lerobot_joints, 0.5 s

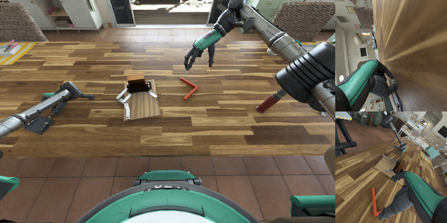R joints 89 24 -66 42 109 -96 -79, 595 -154 189, -11 2 -99, -18 98 3, 96, tips 15 -10 124, 23 103 125, 7 104 125, -10 40 66, -21 39 60. L joints 49 56 -58 70 10 -89 46, 469 596 12, -53 58 -61, -73 -68 0, 7, tips 15 -31 124, 15 -63 126, 7 -43 74, -10 -40 66, -21 -39 60. Torso joints 231. Base. Head -1 49. Camera 136 -1 508, 55 -1 -84, -1 -100 0
{"right_j1.pos": 88.5, "right_j2.pos": 24.0, "right_j3.pos": -66.3, "right_j4.pos": 41.8, "right_j5.pos": 109.2, "right_j6.pos": -96.3, "right_j7.pos": -78.7, "right_grip.pos": 100, "right_thumb_x.pos": 15.4, "right_thumb_y.pos": -10.3, "right_thumb_z.pos": 123.5, "right_index_x.pos": 23.1, "right_index_y.pos": 102.8, "right_index_z.pos": 125.3, "right_middle_x.pos": 6.6, "right_middle_y.pos": 104.4, "right_middle_z.pos": 125.4, "right_ring_x.pos": -9.8, "right_ring_y.pos": 40.1, "right_ring_z.pos": 65.6, "right_little_x.pos": -21.0, "right_little_y.pos": 39.1, "right_little_z.pos": 59.5, "left_j1.pos": 48.7, "left_j2.pos": 55.7, "left_j3.pos": -58.0, "left_j4.pos": 70.4, "left_j5.pos": 9.9, "left_j6.pos": -88.8, "left_j7.pos": 46.0, "left_grip.pos": 8, "left_thumb_x.pos": 14.6, "left_thumb_y.pos": -30.6, "left_thumb_z.pos": 124.4, "left_index_x.pos": 15.4, "left_index_y.pos": -62.7, "left_index_z.pos": 125.5, "left_middle_x.pos": 6.5, "left_middle_y.pos": -43.5, "left_middle_z.pos": 74.3, "left_ring_x.pos": -10.3, "left_ring_y.pos": -39.9, "left_ring_z.pos": 65.7, "left_little_x.pos": -21.1, "left_little_y.pos": -39.0, "left_little_z.pos": 59.7, "t1.pos": 230.5, "forward.pos": 0.0, "left.pos": 0.0, "turn_left.pos": 0.0, "pan.pos": -0.7, "tilt.pos": 48.9}

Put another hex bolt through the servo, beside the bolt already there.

{"right_j1.pos": 88.5, "right_j2.pos": 23.9, "right_j3.pos": -66.3, "right_j4.pos": 41.7, "right_j5.pos": 109.2, "right_j6.pos": -96.4, "right_j7.pos": -78.7, "right_grip.pos": 100, "right_thumb_x.pos": 15.4, "right_thumb_y.pos": -10.8, "right_thumb_z.pos": 122.9, "right_index_x.pos": 23.3, "right_index_y.pos": 105.4, "right_index_z.pos": 124.9, "right_middle_x.pos": 6.4, "right_middle_y.pos": 104.8, "right_middle_z.pos": 125.4, "right_ring_x.pos": -9.8, "right_ring_y.pos": 40.3, "right_ring_z.pos": 65.0, "right_little_x.pos": -21.0, "right_little_y.pos": 39.3, "right_little_z.pos": 59.5, "left_j1.pos": 48.7, "left_j2.pos": 55.7, "left_j3.pos": -58.0, "left_j4.pos": 70.3, "left_j5.pos": 9.9, "left_j6.pos": -88.7, "left_j7.pos": 46.0, "left_grip.pos": 0, "left_thumb_x.pos": 14.7, "left_thumb_y.pos": -36.6, "left_thumb_z.pos": 124.5, "left_index_x.pos": 16.3, "left_index_y.pos": -55.7, "left_index_z.pos": 125.8, "left_middle_x.pos": 6.1, "left_middle_y.pos": -43.5, "left_middle_z.pos": 74.1, "left_ring_x.pos": -10.3, "left_ring_y.pos": -40.6, "left_ring_z.pos": 64.7, "left_little_x.pos": -20.8, "left_little_y.pos": -38.9, "left_little_z.pos": 59.8, "t1.pos": 230.5, "forward.pos": 0.0, "left.pos": 0.0, "turn_left.pos": 0.0, "pan.pos": -0.7, "tilt.pos": 48.9}
